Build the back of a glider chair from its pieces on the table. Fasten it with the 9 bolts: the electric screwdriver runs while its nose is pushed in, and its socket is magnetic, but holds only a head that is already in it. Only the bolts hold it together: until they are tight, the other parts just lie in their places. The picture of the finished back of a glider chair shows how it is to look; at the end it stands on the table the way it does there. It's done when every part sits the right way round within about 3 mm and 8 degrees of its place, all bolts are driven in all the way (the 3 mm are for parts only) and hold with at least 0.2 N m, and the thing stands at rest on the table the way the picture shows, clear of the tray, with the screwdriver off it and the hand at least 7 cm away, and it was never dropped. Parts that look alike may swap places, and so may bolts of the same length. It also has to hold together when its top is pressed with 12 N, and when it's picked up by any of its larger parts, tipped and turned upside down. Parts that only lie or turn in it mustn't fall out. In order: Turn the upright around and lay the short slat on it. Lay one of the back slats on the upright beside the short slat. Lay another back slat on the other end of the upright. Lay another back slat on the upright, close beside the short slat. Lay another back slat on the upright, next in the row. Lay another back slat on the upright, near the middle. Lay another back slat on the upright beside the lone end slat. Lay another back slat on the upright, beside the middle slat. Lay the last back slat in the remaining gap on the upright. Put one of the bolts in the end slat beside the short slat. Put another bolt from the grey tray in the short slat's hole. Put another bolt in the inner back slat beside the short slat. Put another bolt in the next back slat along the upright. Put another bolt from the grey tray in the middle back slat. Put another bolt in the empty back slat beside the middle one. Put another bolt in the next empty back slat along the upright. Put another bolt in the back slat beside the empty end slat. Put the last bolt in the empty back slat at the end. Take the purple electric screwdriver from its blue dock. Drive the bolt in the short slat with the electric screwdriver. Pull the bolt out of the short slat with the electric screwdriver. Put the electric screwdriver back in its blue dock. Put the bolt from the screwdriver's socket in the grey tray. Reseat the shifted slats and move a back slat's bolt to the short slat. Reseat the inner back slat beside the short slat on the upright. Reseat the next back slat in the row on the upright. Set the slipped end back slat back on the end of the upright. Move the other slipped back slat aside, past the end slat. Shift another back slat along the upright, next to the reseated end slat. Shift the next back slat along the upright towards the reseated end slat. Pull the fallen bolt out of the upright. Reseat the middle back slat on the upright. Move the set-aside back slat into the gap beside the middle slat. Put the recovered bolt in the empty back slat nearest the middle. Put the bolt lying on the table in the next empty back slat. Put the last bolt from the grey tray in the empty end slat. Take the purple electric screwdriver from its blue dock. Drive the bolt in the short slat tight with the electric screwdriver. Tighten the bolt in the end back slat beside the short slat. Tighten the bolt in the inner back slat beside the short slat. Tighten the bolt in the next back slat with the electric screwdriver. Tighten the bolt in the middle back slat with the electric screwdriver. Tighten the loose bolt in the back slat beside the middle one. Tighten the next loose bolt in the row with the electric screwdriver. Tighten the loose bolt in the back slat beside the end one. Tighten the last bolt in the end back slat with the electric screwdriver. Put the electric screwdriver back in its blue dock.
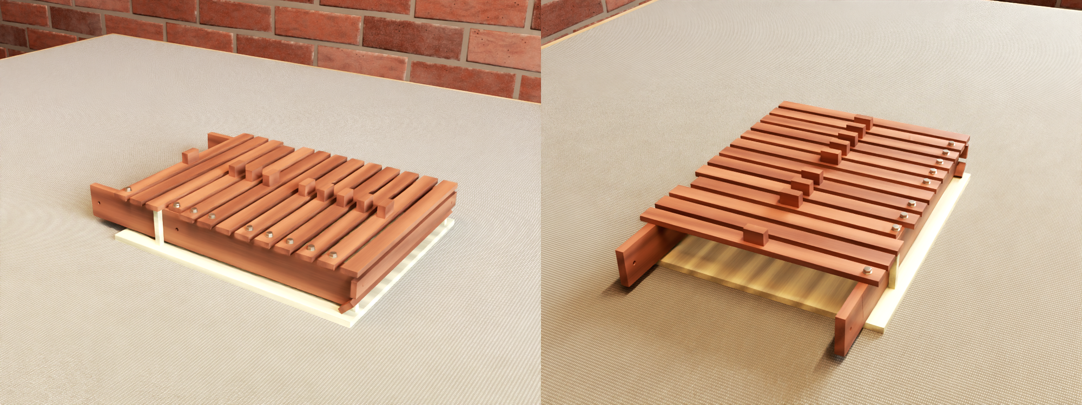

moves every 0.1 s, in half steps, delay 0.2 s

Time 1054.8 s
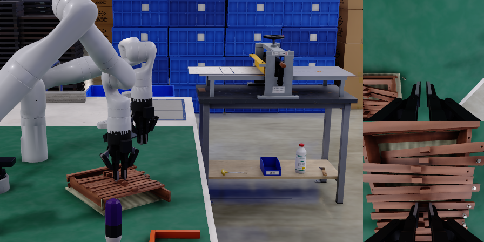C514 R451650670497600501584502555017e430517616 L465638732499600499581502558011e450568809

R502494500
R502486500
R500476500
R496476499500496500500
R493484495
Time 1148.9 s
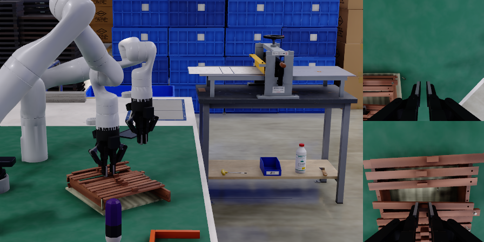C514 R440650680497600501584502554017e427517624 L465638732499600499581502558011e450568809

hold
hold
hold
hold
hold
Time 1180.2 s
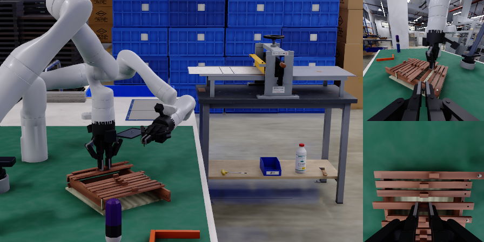C514 R437647685497600502581501559017e424516627 L468636724457517411410495543006e443583826

R500508498
R500504500
R500504500
hold
R502502500
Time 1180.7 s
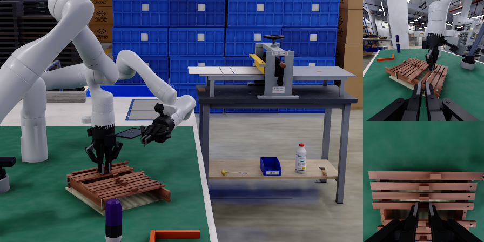C514 R437649685498600502581501559017e425517627 L468636724457517411410495543006e443583826

hold
R502502502
hold
hold
R500502500
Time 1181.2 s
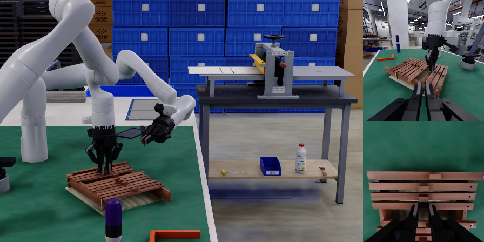C514 R437650685498600502581501559017e425517628 L468636724457517411410495543006e443583826

hold
R498502498
hold
hold
hold
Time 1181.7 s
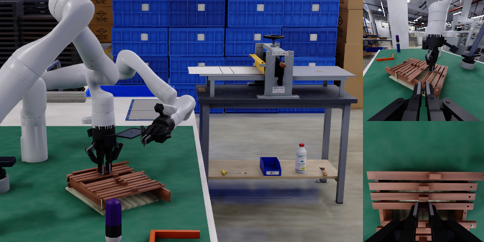C514 R437650685498600502581501559017e425517628 L468636724457517411410495543006e443583826

hold
hold
hold
hold
hold
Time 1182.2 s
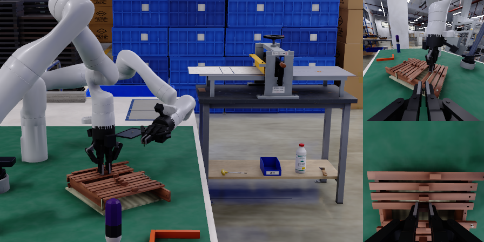C514 R437650685498600502581501559017e425517628 L468636724457517411410495543006e443583826

hold
hold
hold
hold
hold
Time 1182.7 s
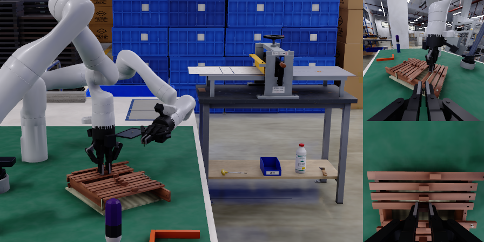C514 R437650685498600502581501559017e425517628 L468636724457517411410495543006e443583826

hold
hold
hold
hold
hold
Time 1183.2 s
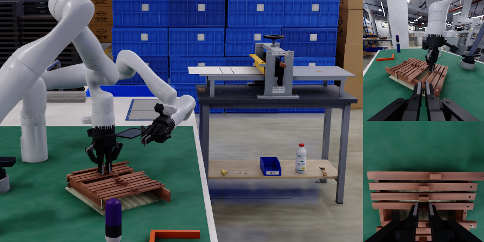C514 R437650685498600502581501559017e425517628 L468636724457517411410495543006e443583826

hold
hold
hold
hold
hold
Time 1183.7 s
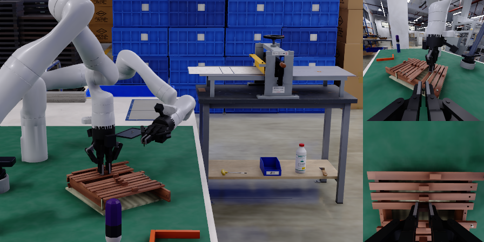C514 R437650685498600502581501559017e425517628 L468636724457517411410495543006e443583826

hold
hold
hold
hold
hold
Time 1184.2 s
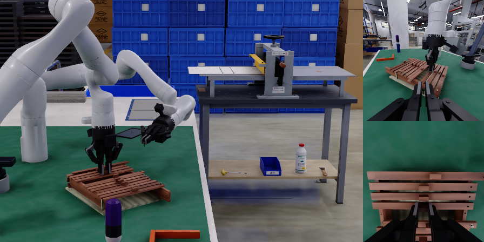C514 R437650685498600502581501559017e425517628 L468636724457517411410495543006e443583826

hold
hold
hold
hold
hold
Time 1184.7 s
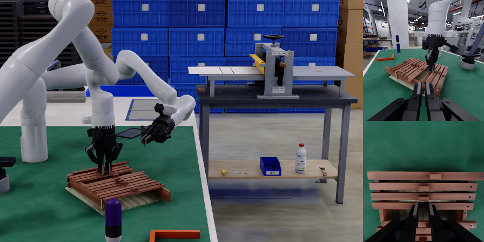C514 R437650685498600502581501559017e425517628 L468636724457517411410495543006e443583826

hold
hold
hold
hold
hold
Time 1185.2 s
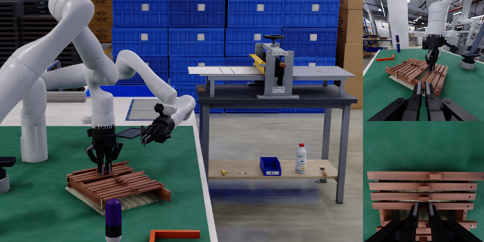C514 R437650685498600502581501559017e425517628 L468636724457517411410495543006e443583826

hold
hold
hold
hold
hold
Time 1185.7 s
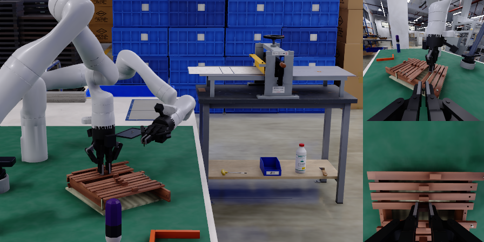C514 R437650685498600502581501559017e425517628 L468636724457517411410495543006e443583826

hold
R500502500500500500515
R500502500500500500511
hold
hold
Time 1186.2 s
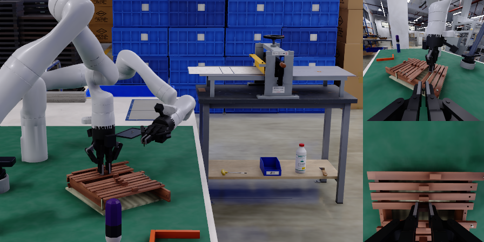C514 R437650685498600502581501559019e425517628 L468636724457517411410495543006e443583826

R500492500
R500478500
R505468495
R516466488
R527474478500500500505
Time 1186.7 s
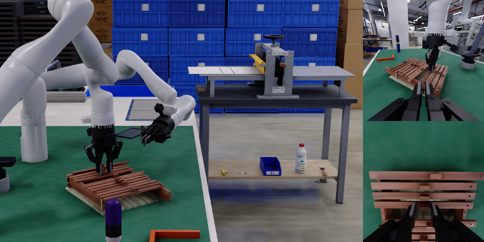C514 R436649685498600502581501559028e425516627 L468636724457517411410495543006e443583826

R533486473
R533496475500500500500
R528500482
R518502487500502498497
R511500492
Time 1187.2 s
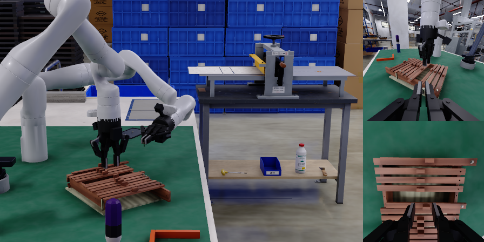C514 R443643680498600503581500559033e424514620 L468636724457517411410495543006e443583826

hold
hold
R500500500
hold
hold
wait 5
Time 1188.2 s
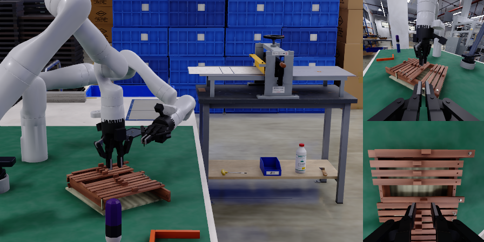C514 R446643678499600502581499558030e425514619 L468636724457517411410495543006e443583826

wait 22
R500504500
R502516500
R502530500500500502500
R500532500
R500526498
R500518500
R500510500
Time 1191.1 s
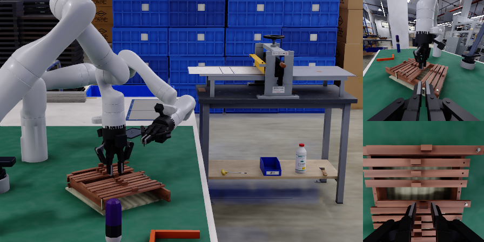C514 R446648678498600502581500558030e428517620 L468636724457517411410495543006e443583826

hold
R500500500
R500500500500500500482
hold
hold
hold
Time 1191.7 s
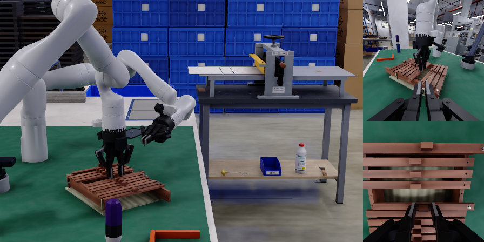C514 R446650678498600503581500558030e429518621 L468636724457517411410495543006e443583826

hold
hold
hold
hold
hold
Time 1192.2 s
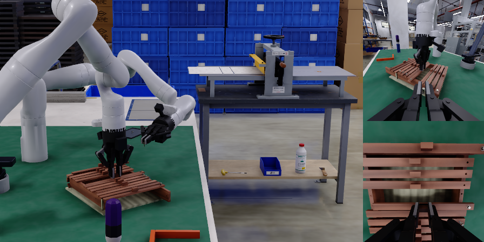C514 R446650678498600503581500558017e428518621 L468636724457517411410495543006e443583826

hold
hold
hold
hold
hold
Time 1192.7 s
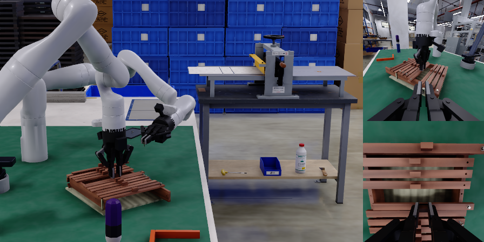C514 R446650678498600503581500558017e428518621 L468636724457517411410495543006e443583826

hold
hold
R500498502
R501494504
R501488504e501500494
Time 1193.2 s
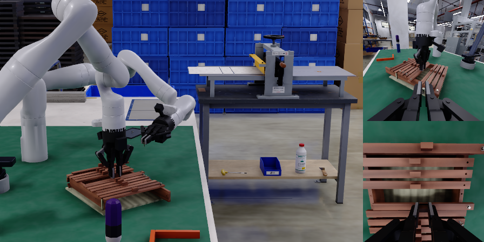C514 R446650678498600503581500558017e428518621 L468636724457517411410495543006e443583826

R498482502
R495480497498500500500
R491478495
R487486494498500502500
R487494494
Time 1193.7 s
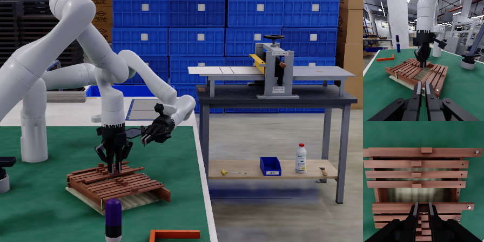C514 R446647678498600502581500558017e428517620 L468636724457517411410495543006e443583826

R489500495
R494500497498500500500
hold
hold
hold
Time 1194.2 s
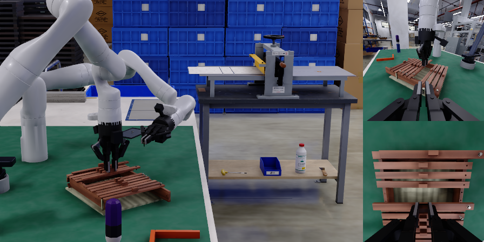C514 R443645677497600501581502558017e426515619 L468636724457517411410495543006e443583826

hold
hold
hold
hold
hold
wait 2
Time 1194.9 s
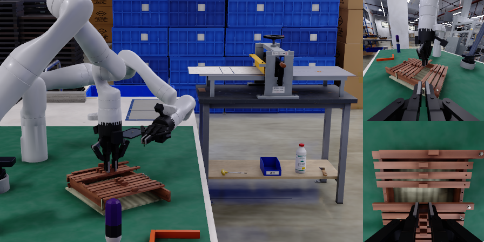C514 R443645677497600501581502558017e426515620 L468636724457517411410495543006e443583826

hold
hold
hold
hold
hold
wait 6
